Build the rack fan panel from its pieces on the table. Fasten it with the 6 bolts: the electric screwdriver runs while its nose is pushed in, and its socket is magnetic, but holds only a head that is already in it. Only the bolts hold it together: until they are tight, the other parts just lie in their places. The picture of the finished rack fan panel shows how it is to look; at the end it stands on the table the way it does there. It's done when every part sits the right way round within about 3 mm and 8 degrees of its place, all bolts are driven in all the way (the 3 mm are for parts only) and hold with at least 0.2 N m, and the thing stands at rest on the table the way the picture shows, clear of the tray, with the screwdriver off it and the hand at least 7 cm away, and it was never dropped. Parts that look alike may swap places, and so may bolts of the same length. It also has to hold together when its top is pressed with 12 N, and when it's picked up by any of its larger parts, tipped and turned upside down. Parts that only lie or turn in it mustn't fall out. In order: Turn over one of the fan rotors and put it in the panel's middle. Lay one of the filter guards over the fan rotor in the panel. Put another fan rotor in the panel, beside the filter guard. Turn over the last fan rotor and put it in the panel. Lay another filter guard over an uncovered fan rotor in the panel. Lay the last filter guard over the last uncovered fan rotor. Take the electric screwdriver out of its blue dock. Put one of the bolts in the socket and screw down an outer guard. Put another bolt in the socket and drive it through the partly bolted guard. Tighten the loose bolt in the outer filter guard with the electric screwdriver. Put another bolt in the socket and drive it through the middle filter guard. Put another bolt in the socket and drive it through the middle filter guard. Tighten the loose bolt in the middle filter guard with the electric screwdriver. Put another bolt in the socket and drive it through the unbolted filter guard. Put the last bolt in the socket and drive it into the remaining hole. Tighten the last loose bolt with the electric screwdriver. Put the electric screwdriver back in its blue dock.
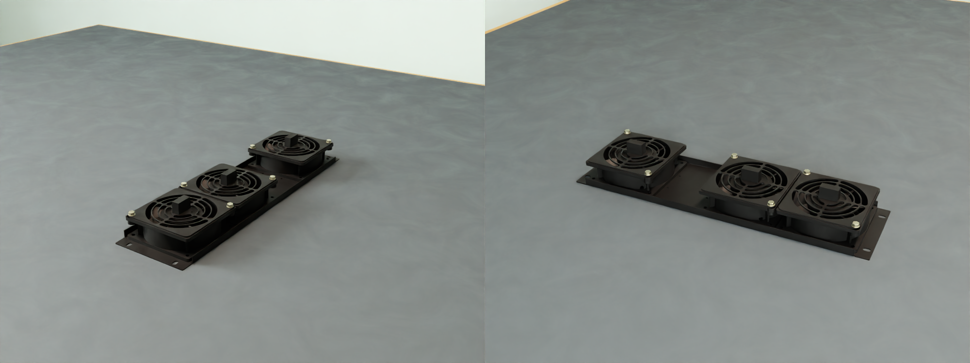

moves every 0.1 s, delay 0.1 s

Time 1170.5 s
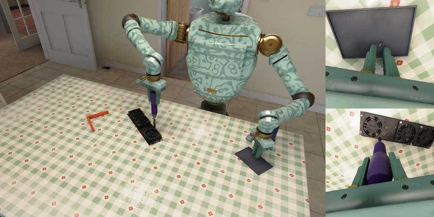C535 R490653481499600500420499560037e461573541 L615698434500600501476499597015e674644476

hold
hold
hold
hold
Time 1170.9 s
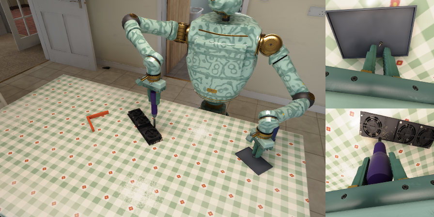C535 R490653481499600500420499560037e461573541 L615698434500600501476499597015e674644476

hold
hold
hold
hold
